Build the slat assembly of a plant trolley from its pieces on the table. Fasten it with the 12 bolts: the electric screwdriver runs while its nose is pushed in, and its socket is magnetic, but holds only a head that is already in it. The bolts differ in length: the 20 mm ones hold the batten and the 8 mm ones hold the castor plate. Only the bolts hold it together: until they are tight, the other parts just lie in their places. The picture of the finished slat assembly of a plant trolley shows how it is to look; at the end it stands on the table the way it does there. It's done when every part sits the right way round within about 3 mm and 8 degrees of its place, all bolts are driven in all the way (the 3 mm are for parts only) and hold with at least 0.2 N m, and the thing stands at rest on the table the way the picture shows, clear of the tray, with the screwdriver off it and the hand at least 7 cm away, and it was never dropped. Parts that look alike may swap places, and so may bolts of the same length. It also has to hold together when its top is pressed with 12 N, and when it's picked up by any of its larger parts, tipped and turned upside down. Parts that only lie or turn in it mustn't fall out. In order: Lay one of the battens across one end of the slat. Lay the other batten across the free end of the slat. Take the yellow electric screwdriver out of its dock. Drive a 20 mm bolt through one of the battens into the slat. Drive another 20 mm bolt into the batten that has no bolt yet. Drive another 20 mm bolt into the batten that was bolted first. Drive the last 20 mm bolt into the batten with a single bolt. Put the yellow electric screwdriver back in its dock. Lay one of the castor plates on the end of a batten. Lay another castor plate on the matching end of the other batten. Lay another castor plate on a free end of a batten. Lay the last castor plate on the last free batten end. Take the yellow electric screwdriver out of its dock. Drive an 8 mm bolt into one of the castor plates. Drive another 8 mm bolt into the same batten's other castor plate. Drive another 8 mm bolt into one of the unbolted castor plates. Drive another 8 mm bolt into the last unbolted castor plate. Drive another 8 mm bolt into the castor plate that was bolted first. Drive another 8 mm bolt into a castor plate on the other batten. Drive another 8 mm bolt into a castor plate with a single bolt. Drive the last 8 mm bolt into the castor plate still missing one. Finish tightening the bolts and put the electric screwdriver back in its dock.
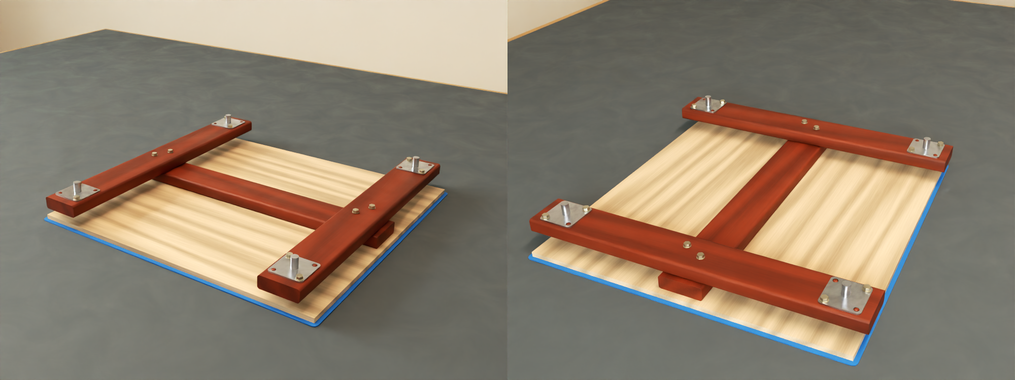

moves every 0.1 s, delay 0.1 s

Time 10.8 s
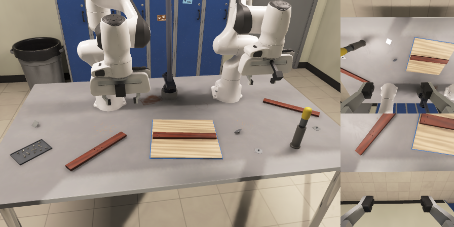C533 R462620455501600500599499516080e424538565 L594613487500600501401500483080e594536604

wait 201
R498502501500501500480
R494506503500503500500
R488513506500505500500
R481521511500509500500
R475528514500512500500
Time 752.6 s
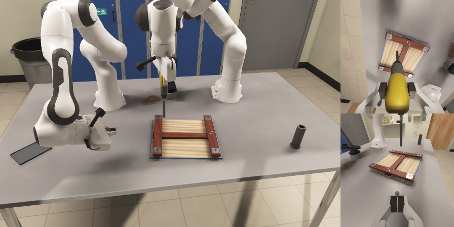C533 R452662470585524547548503412002e403561525 L497615491501600501466500594034e538560604

R511497496501500494500
R504499499
hold
hold
hold
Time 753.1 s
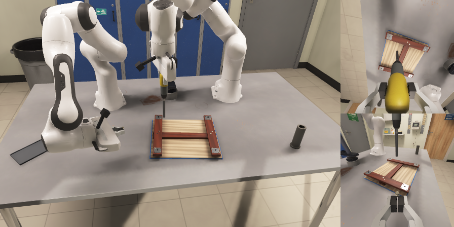C533 R458660468587514548548500412002e403564523 L498615491501600501466500594034e538560604

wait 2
R504501502
R510502506
R521503512
R530505517
R538506521
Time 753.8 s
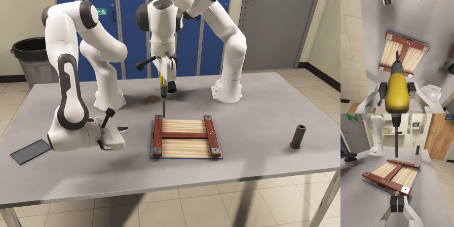C533 R464661472587514548548500412002e405563523 L498615491501600501466500594034e538560604

R541507524
R543507525
R543507525
R540506522
R537506520
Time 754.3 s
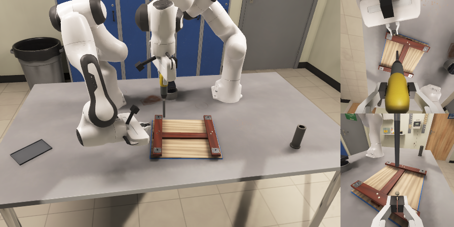C533 R488665486587514548549500413002e414561524 L498615491501600501466500594034e538560604

R528505515
R519503511
R509501504
hold
hold
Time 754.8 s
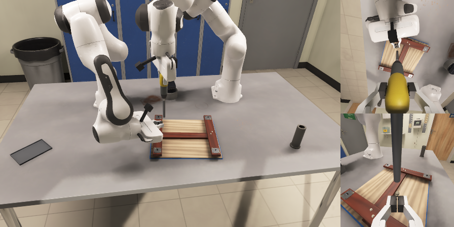C533 R497667491587514548548500412002e418561524 L498615491501600501466500594034e538560604

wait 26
L500500500
L498502499
L496505498
L495506497
L495506497
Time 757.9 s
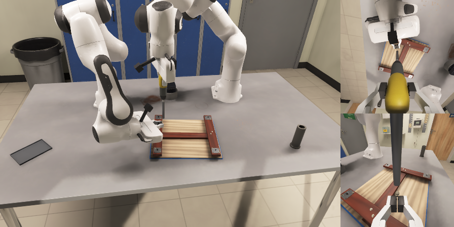C533 R497667491587514548548500412002e417561524 L496617491501600501466499594034e537561604

L498505498
L499505499
L500504500
L500504500
L501505501e496504502
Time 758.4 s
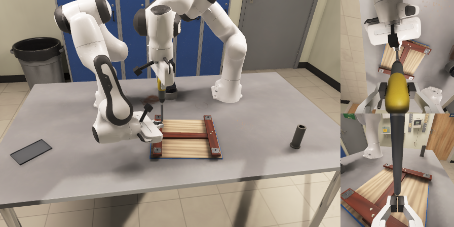C533 R497667491587515548548500412002e417561524 L496620490501600501466500594034e536562603

L500507501
L500509501
L500509501
L501508501
hold
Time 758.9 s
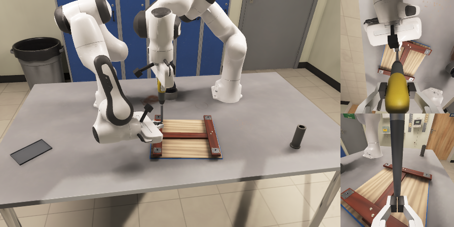C533 R497668491587515548548500412002e418561524 L495622490501600501466500594034e535563603

R500497500
L500504500
L500500501
L500498501
L500499501
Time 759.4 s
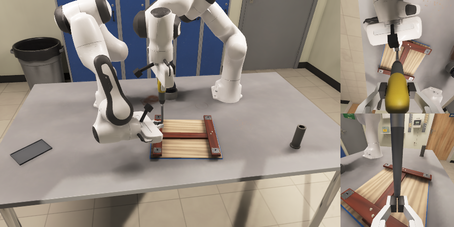C533 R497667491587515548548500412002e418561524 L496621490501600501466499594034e535563603

hold
hold
hold
hold
L500501500
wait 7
L500499500
R500500500500500500514
R500500500500500500508
hold
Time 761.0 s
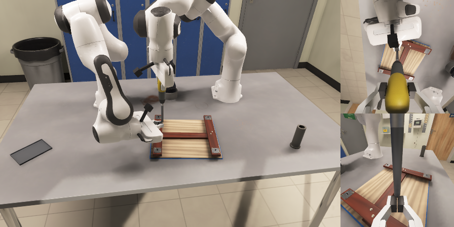C533 R497667491587515548548500412001e418561524 L496621490501600501466500594034e535563603

hold
hold
hold
R499500499 L500497500
R496499498 L500494500
R490498495 L502491502500499500500
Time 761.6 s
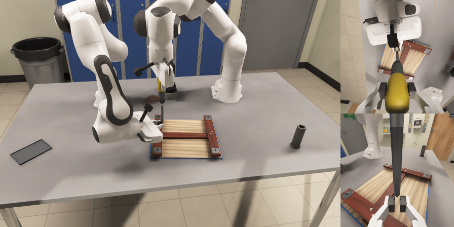C533 R496667490587514548548500413008e417561524 L496620490501600501466500594034e536562603

R483497491 L507490506500498500500
R478494489 L514492513500497500500
R474487490 L523500522500495500500e508490527
R471480492 L529508529500494500500
R467472496 L533512533500493499500
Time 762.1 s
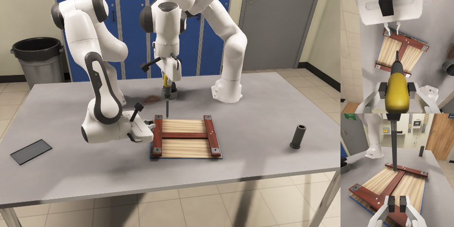C533 R484661486587515548548500412008e413558527 L504619499500600500459500591034e540558614

R466466499 L536513534500492499500e509495538
R467464500 L536514535500492499500
R468464501 L535514534501492499500
R468463501 L535514535501492499500
R469464502 L535513535500492499500
